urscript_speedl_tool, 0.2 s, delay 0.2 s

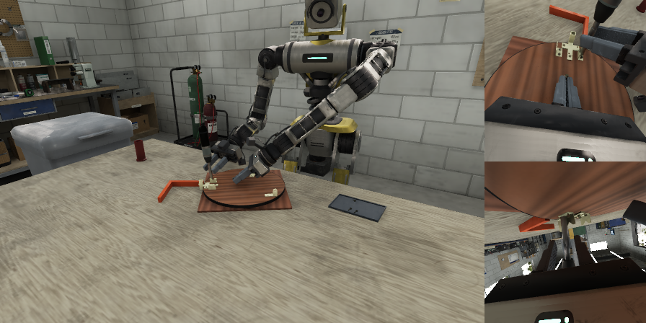R -130 410 966, -59 40 -70, 77 1 -64, 34. L -35 437 923, -78 62 4, 5 1 100, 2. Base. Camera 481, -1 37 93, 100 4 0

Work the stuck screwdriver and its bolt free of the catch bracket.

speedl(in_tool([0.000, 0.000, 0.000, 0.00, 0.00, 0.00]), a=5) # right
rq_move(176) # right
speedl(in_tool([0.000, 0.000, 0.000, 0.00, 0.00, 0.00]), a=5) # left
rq_move(255) # left
set_base([0.000, 0.000, 0.00])
